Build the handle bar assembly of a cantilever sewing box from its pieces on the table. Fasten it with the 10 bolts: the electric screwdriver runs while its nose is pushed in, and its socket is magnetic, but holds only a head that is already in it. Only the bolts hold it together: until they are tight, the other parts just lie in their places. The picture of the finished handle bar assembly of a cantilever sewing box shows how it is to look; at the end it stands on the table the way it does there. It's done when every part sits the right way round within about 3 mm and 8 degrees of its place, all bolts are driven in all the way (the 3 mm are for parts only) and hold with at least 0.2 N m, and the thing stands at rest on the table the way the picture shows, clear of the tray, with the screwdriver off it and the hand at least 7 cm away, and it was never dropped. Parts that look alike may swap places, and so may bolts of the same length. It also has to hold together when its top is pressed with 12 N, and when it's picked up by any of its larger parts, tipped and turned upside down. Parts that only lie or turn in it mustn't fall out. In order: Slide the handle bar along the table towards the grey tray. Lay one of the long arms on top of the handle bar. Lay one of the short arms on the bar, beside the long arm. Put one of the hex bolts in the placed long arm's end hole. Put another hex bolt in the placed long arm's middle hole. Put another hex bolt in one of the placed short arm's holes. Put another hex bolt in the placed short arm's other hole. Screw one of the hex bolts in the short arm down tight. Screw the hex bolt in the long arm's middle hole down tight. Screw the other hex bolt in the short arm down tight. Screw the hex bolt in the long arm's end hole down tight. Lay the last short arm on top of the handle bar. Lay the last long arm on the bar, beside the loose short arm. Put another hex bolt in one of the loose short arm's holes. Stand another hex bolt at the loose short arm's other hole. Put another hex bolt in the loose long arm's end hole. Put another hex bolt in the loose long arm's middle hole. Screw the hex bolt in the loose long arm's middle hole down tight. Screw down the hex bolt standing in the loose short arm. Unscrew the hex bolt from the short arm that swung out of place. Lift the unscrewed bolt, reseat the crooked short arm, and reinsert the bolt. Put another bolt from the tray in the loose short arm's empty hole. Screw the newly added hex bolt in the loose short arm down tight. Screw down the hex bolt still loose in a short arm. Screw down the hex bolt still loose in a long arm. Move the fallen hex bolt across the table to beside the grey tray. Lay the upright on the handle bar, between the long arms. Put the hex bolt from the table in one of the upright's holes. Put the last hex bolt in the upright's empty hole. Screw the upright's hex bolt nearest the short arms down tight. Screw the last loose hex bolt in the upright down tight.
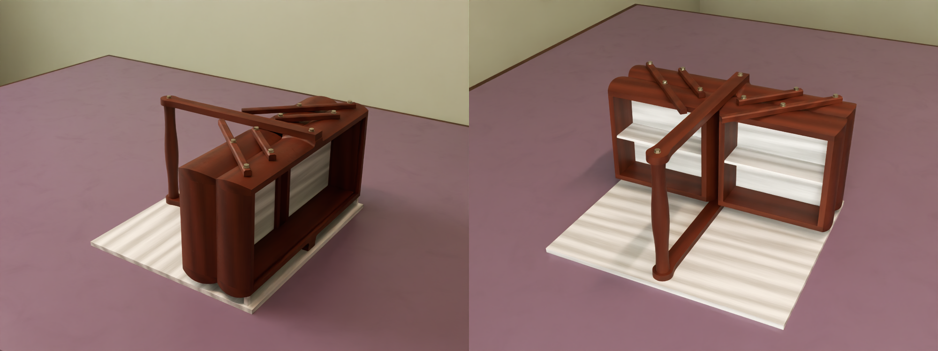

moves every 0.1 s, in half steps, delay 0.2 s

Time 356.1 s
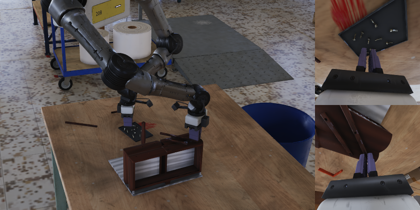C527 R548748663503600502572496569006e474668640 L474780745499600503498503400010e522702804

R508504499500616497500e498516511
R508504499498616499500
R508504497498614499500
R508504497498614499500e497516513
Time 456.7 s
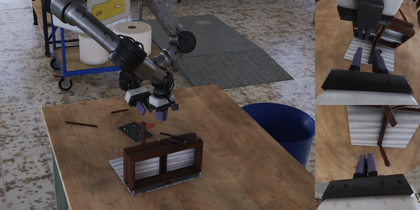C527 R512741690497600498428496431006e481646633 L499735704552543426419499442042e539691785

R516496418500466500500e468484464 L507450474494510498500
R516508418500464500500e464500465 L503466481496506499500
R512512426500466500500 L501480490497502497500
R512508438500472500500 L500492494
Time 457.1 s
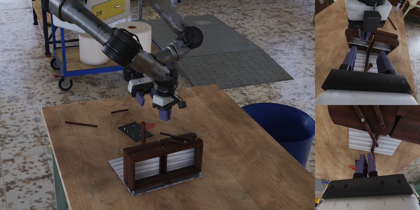C527 R515738673497600498445497417006e474641625 L500724698547538421414499449054e544686781

R510504453500478500500
R507504468498486499500
R502504483498492499500
R501502493
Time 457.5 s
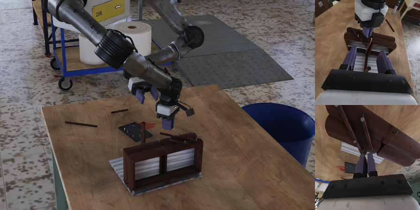C527 R517739663498600497459497409006e471640622 L500723697547537420414500449054e544686780

hold
hold
hold
hold
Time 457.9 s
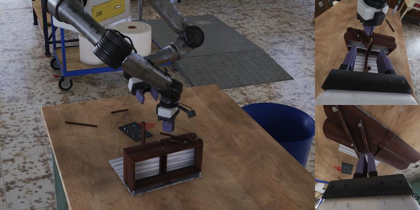C527 R518740661498600497461496408006e471640622 L500723697548537420414500449054e544686781

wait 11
R501502498
R505506497
R508512497
R512518495
R514522493
R508518494
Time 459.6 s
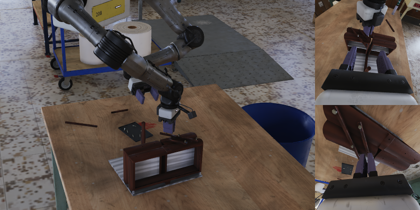C527 R519742660498600497461496408006e472641623 L500723697548537420414500449054e544686781

R501512498
hold
hold
R500500500
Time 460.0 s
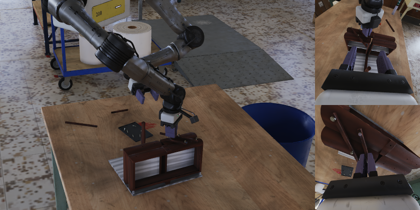C527 R520745660499600497461496408006e472644624 L500723697548537420414500449054e544686781

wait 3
R500502500
R500504500e490514499
R500506500
R500506500e491516498
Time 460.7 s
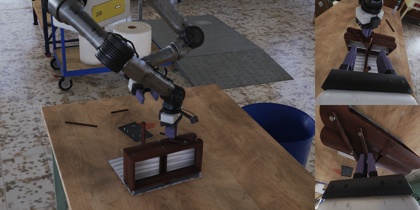C527 R520745660498600497461496408006e472645624 L500723697548537420414500449054e544686781

hold
R500502500
hold
hold
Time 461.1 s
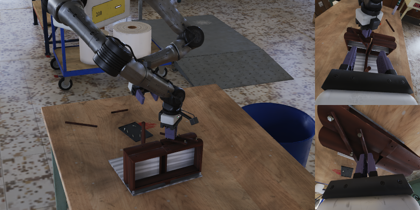C527 R520746660499600497461496408006e470647623 L500723697547537420414500449054e544686781

hold
hold
hold
hold
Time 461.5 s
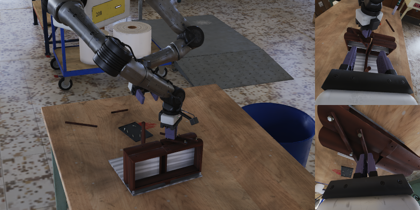C527 R520746660499600497461496408006e470647624 L500723697548537420414500449054e544686781

R498500499
R498502499
R498504499
R498504499
R500504500
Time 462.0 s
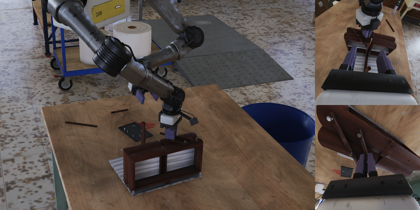C527 R520747660499600497461496408006e470647623 L500723697548537420414500449054e544686781

R500506500
R500506500
R500506500502494501500
R503504503502472501500
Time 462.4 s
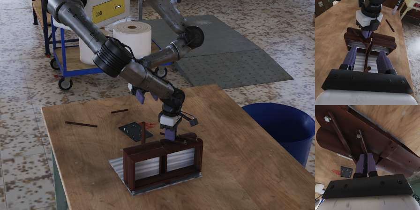C527 R520748659498600497461496408006e470648624 L500723697548537420414500449054e544686781

R502502507500448500500
R502502510498434499500
R499502510500432500500
R498502509500432500500e512488508
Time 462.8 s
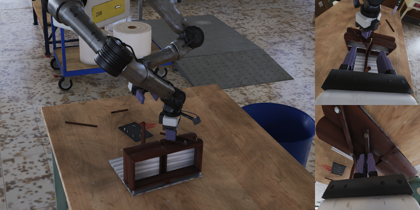C527 R521748660499600496499496400006e472647625 L500723697548537420414500449054e544686781

R495502509501432498500
R496502507502434501500
R495502506502438501500 L499500502
R496502505500462500500
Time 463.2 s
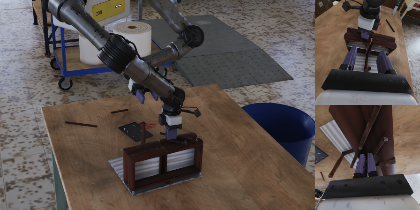C527 R522748661501600496547496412006e474645626 L500723697548537420414500449054e544686781

R499502502500494500500
R503502497500544500500e498504499
R504502493500588500500
R502502491500608500500
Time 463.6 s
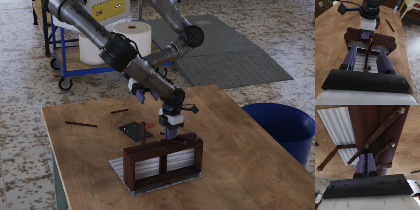C527 R522748661501600496545496411006e475645626 L500723697547537420414500449054e544686781

R499502492500612500500e481516491
R495504490501610498500
R492504491501610498500
R492502491500612500500e477516490
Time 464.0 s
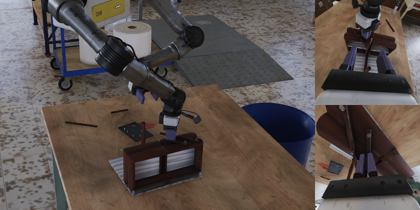C527 R520748659498600497457497410006e471648624 L500723697548537420414500449054e544686781

R491502492499612502500
R490502494500610500500
R490502496500610500500e478518491
R490502499502610501500
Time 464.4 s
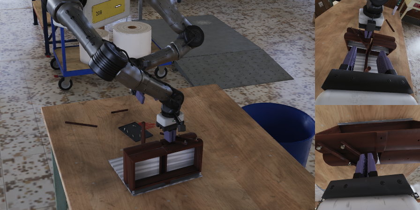C527 R518748659497600499408497461006e465652622 L500723697548537420414500449054e544686781

R489502504500610500500
R488502505500610500500
R488502508501610498500e477524499
R489504509501612498500
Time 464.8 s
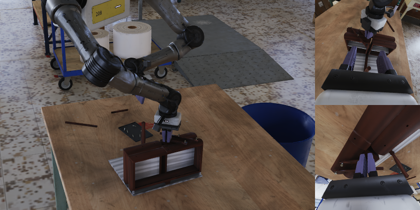C527 R517748661497600502409496541006e460657621 L500723697547537420414500449054e544686781

R491502511502610501500
R495502512502610501500e482528505
R498504511502610501500
R499502513502610501500
